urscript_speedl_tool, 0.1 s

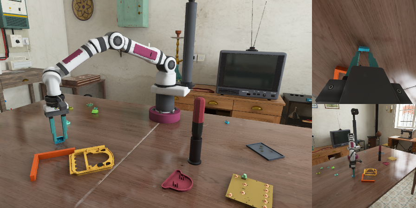R -375 387 760, 1 100 0, 81 -1 59, 27. Camera 416, 1 30 95, 100 -2 0

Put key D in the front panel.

speedl(in_tool([0.022, -0.003, 0.005, 0.00, 0.00, 0.00]), a=5)
rq_move(167)
